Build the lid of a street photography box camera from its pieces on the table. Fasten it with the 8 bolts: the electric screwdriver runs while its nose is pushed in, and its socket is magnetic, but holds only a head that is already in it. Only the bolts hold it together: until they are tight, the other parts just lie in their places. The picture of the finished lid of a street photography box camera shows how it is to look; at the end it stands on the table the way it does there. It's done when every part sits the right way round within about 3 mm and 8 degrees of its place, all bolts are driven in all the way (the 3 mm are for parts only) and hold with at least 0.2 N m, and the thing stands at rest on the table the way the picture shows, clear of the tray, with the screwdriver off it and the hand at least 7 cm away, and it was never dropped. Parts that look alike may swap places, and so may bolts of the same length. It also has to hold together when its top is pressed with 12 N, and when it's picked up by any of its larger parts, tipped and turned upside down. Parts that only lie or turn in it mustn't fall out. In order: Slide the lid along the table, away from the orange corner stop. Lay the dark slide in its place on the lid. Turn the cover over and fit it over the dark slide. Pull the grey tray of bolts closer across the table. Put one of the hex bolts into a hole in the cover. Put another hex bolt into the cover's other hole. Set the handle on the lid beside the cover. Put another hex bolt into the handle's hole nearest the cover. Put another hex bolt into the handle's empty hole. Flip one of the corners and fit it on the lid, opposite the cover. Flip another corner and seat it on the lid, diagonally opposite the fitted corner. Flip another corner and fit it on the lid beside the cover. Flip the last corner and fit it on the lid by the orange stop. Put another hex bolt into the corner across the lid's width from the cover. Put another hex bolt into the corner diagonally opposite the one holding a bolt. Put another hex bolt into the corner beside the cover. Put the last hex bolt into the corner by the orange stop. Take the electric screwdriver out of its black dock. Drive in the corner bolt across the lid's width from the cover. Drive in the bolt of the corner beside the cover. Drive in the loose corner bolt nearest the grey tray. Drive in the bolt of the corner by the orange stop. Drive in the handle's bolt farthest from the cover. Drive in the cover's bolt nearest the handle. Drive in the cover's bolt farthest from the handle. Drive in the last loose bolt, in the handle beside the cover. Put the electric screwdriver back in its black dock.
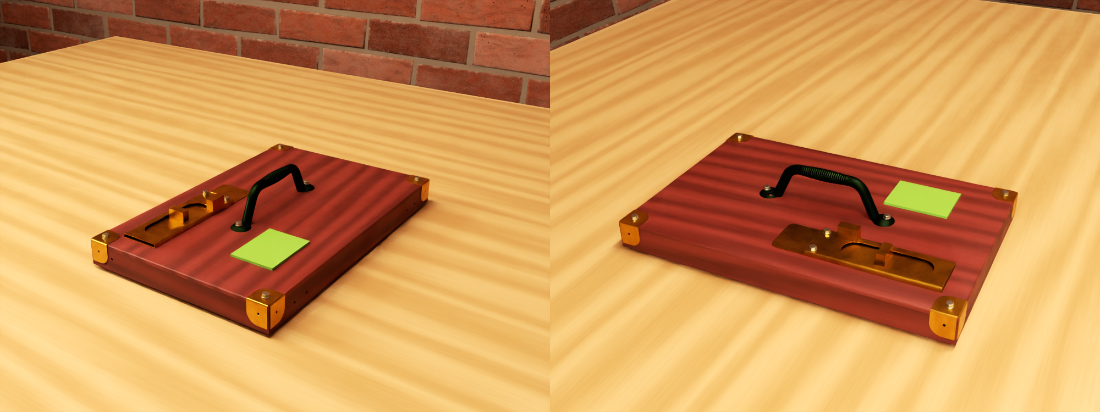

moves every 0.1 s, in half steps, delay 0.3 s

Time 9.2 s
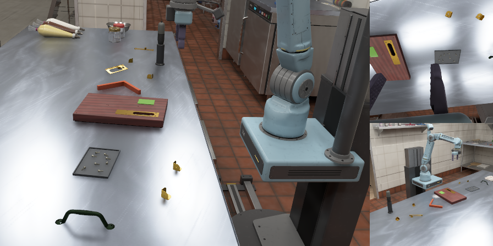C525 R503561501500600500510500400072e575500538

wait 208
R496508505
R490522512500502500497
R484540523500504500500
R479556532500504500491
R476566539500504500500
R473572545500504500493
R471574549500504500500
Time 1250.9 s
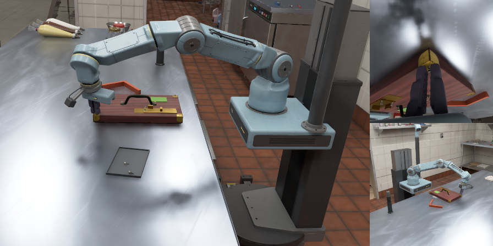C525 R434635550505597523407497535006e508565556

hold
hold
hold
hold
hold
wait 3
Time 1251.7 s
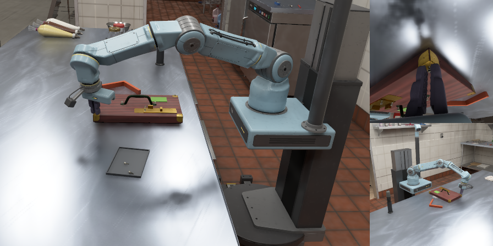C525 R434635550505597523407497535006e508565556

hold
hold
hold
hold
hold
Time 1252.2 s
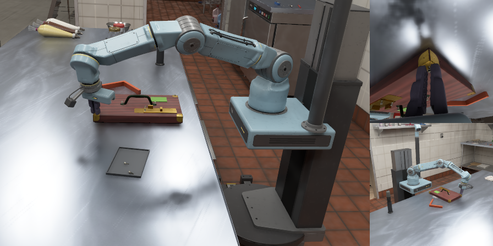C525 R434635550505597523407497535006e508565556

hold
hold
hold
hold
hold
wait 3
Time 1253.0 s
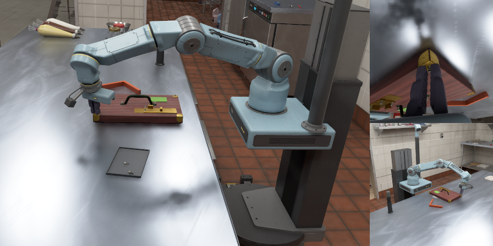C525 R434635550505597523407497535006e508565556

hold
hold
hold
hold
hold
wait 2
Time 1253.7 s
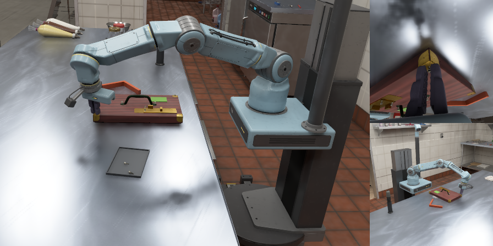C525 R434635550505597523407497535006e508565556

hold
hold
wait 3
R500500500
hold
hold
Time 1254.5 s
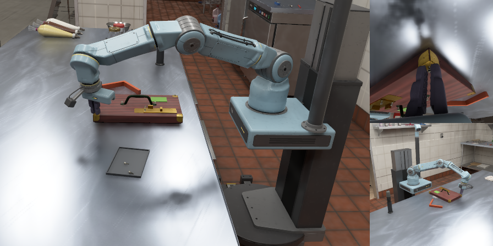C525 R434635550505597523407497535006e508565556

hold
hold
hold
hold
hold
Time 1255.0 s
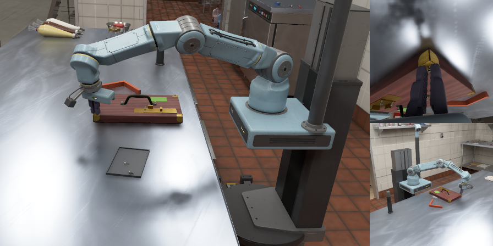C525 R434635550505597523407497535006e508565556

hold
hold
hold
hold
hold
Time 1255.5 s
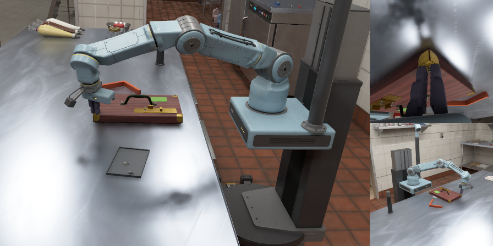C525 R434635550505597523407497535006e508565556

hold
hold
hold
hold
hold
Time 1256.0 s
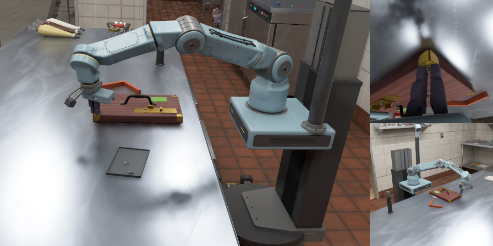C525 R434635550505597523407497535006e508565556

hold
hold
hold
hold
hold
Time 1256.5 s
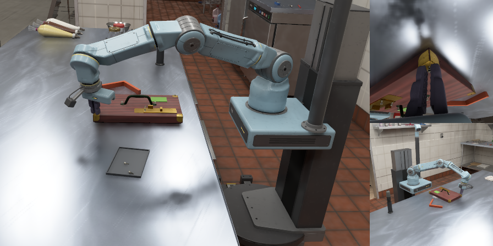C525 R434635550505597523407497535006e508565556

hold
hold
hold
hold
hold
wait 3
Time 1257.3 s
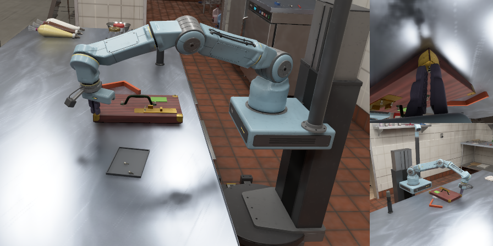C525 R434635550505597523407497535006e508565556

hold
hold
hold
hold
hold
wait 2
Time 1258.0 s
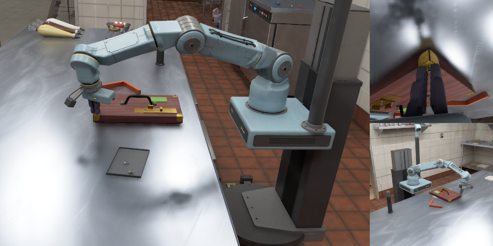C525 R434635550505597523407497535006e508565556

hold
hold
hold
hold
hold
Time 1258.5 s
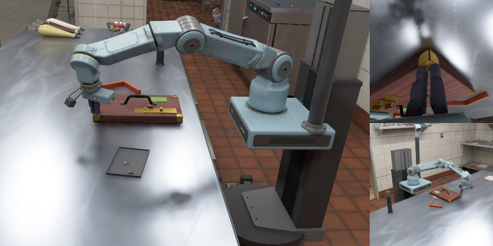C525 R434635550505597523407497535006e508565556

hold
hold
hold
hold
hold
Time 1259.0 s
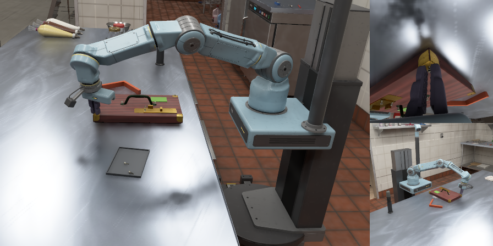C525 R434635550505597523407497535006e508565556

hold
hold
hold
hold
hold
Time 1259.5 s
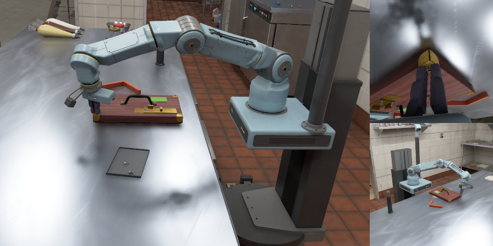C525 R434635550505597523407497535006e508565556

hold
hold
hold
hold
hold
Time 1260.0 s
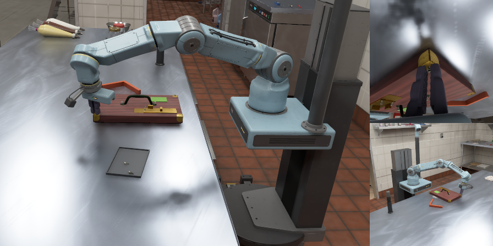C525 R434635550505597523407497535006e508565556

hold
hold
hold
hold
hold
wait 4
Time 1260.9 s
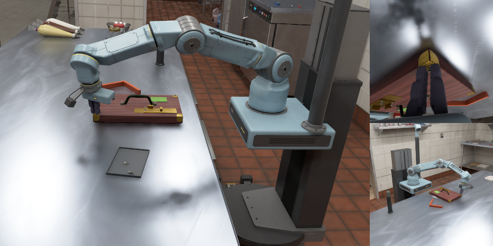C525 R434635550505597523407497535006e508565556

hold
hold
hold
hold
hold
hold
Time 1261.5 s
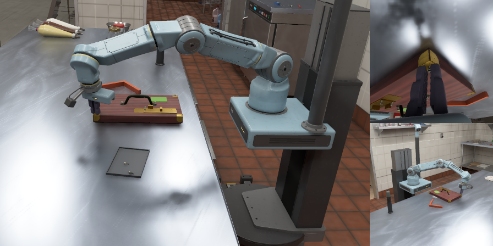C525 R434635550505597523407497535006e508565556

hold
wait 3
R500500500500502500514
R500500500500502500508
hold
hold
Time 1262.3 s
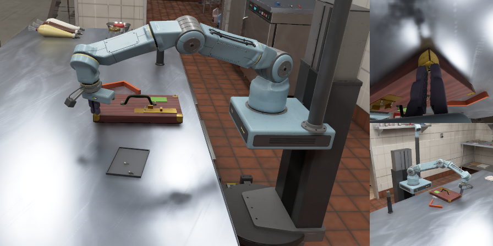C525 R434635550505597523407497535006e508565556

hold
hold
hold
hold
hold
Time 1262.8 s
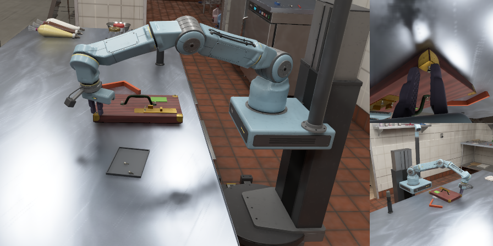C525 R434635550506597523407497536013e508565556

R497500500
R495498503
R496496502
R499492502
R500488500
R500488500
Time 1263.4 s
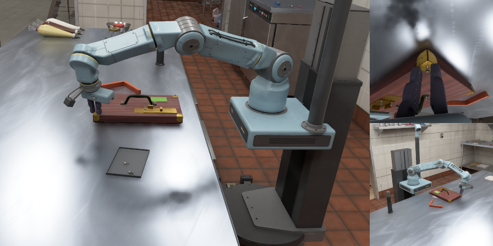C525 R433634550505597523407497536014e508566557

hold
R500498500
hold
hold
hold
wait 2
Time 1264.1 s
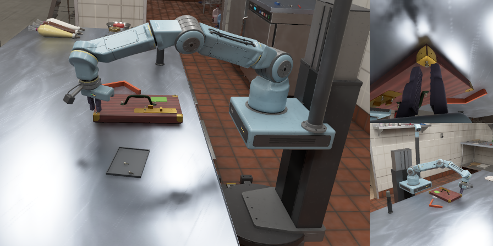C525 R433632550506597523407497536014e508565557

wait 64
R500498500500498500500
R501494498500494500500
R503492497500490500500
R503496493497486500500
R507500485494482501500
R515502476494474501500
R519502467494468501500
R522506461494466501500
